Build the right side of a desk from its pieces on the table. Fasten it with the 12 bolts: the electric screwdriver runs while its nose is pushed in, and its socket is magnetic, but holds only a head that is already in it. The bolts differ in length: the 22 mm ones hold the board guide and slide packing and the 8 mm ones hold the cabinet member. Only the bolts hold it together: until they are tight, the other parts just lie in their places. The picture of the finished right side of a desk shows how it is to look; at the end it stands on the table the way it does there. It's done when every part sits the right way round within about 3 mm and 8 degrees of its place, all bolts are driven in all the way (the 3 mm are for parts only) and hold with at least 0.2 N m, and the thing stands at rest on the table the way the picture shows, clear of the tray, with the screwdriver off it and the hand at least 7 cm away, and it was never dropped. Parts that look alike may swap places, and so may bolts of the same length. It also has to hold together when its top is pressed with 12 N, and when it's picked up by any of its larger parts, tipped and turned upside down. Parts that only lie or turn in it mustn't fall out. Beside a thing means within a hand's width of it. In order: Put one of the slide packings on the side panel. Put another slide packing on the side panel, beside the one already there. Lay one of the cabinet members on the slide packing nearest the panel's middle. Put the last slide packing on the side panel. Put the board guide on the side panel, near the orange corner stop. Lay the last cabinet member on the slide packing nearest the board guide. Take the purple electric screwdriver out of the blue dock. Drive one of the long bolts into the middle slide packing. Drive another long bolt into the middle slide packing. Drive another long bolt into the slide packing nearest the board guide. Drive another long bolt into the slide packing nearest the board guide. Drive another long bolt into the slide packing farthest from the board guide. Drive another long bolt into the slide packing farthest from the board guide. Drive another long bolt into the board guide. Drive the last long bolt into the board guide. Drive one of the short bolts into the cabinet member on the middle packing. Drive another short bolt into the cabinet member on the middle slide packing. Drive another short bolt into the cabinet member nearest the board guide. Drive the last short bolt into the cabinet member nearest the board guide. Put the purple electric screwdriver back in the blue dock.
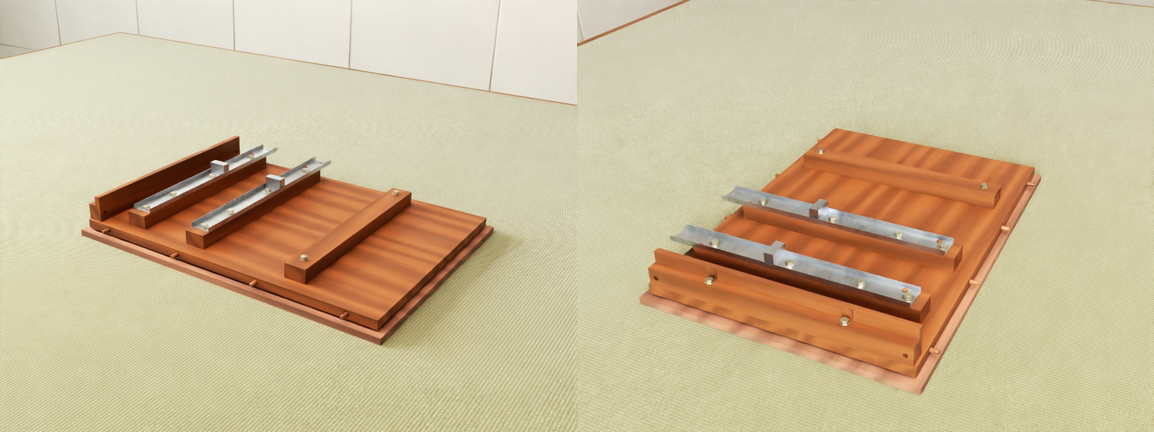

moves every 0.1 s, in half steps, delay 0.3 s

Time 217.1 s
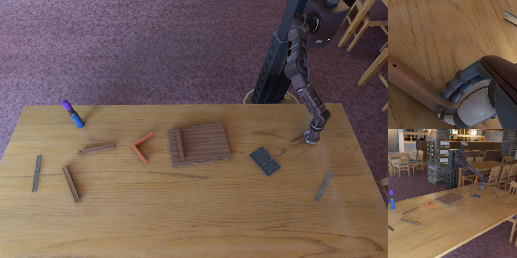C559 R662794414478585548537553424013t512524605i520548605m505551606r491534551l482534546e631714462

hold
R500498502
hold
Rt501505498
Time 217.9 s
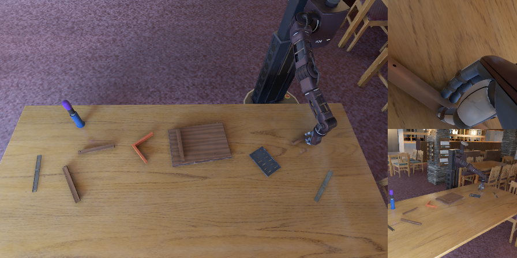C559 R662794414473577558534564431012t512525604i520549606m505551606r491534551l482534546e642719462

R502494498476500488500t500495500i500505500m500505500
R502492498470500486500t500498500m500503500
R504492496464500483500t500497500i500509500m500506500r500500502l500500501
R504492496462500483500t500496500i500509500m500507500r500499502l500499502e436468511
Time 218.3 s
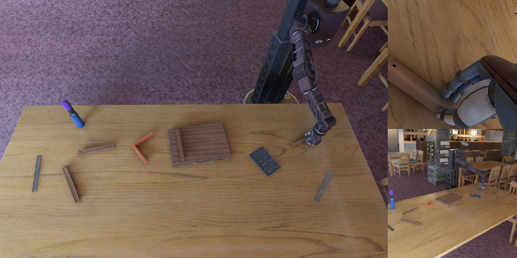C559 R662794412476583550536556425017t512522605i520550605m505553606r491534551l482534546e635716462

R504492496464500481500r500499503l500499502
R504492496464500483500t500496500i500505500m500505500r500500502l500499502
R504494496464500483500r500500502e452498517
R506492496466500483500t500495500i499505500m500504500
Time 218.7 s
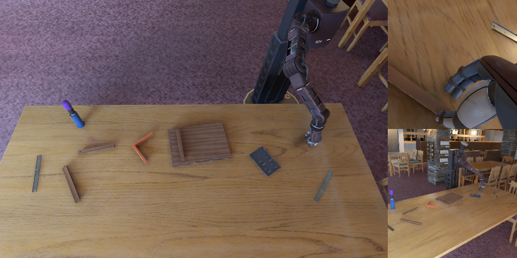C559 R663793410486595528541531415030t512518605i520560606m505561606r491534553l482533548e623710464

R504492496472500484500l501500501
R502490498478500488500t500496500i500504500m500504500
R498492508486500494500
R494496518
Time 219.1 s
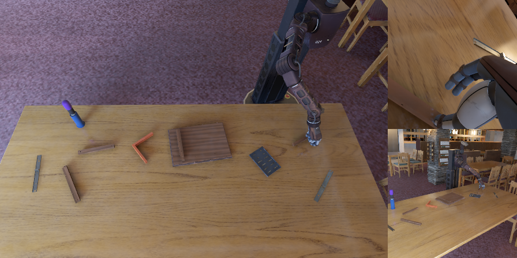C559 R664791408498600506544507410039t512514605i520566606m506565606r491533555l482533549e614710467

R492502520
R492510518
R498516508
R502516500
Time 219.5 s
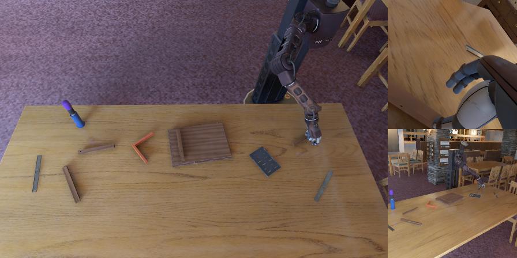C559 R664791410501600500544500410044t512512605i520568606m506568606r491534555l482533550e609712469

R508508492
R510502488
R510496486
R508494486
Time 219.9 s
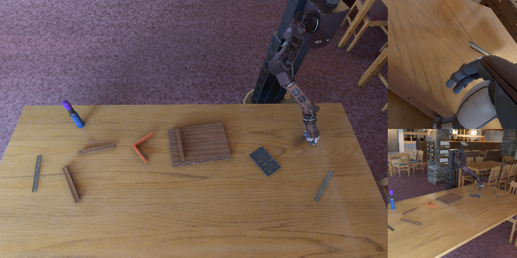C559 R663794410501600500544500410044t512511605i520568606m506568606r491534555l482533550e610714469

R508494486
R508494486
R508492486
R506484490
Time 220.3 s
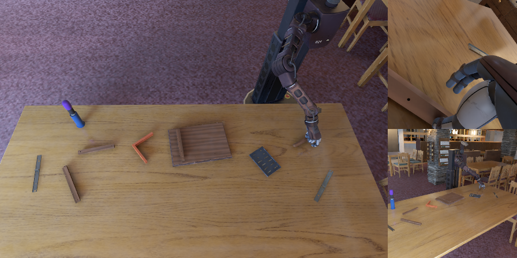C559 R665793407500600500544500410044t512511605i520568606m506568606r491534555l482533550e613713468

R502474498
R496462510
R486446528
R475432544
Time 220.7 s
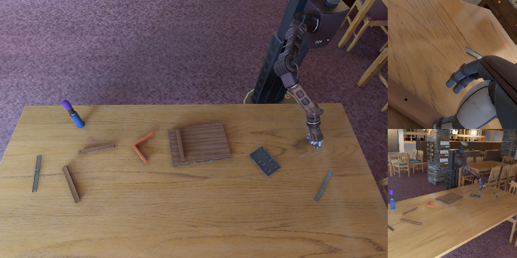C559 R666790405500600500544500410044t512511605i520568606m506568606r491534555l482533550e614712467

R465424559
R461420565
R463422565e431460551
R467428561
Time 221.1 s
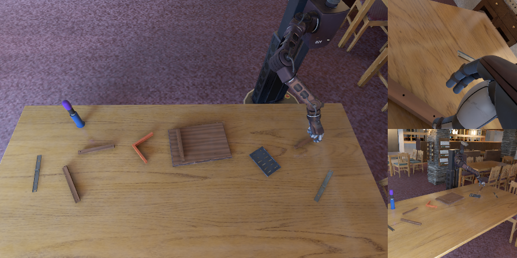C559 R661778412500600500544500410044t512511605i520568606m506568606r491534555l482533550e604705472

R473442548
R481462536
R490480518
hold
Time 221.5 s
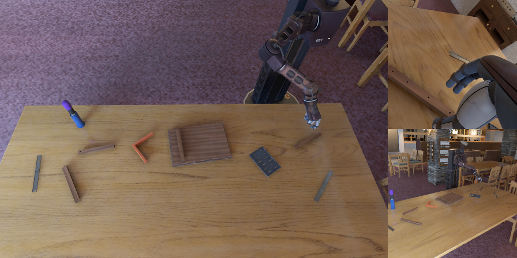C559 R654765423501600499544499410044t512511605i520568606m506568606r491534555l482533550e592699482

hold
hold
hold
hold
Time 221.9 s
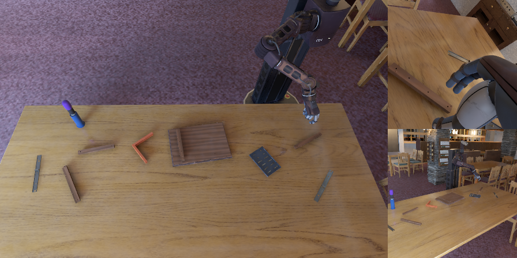C559 R653762425500600500544500410044t512511605i520568606m506568606r491534555l482533550e589698484

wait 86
B504493500
B512480500
B520466500
B524459500
B524459500
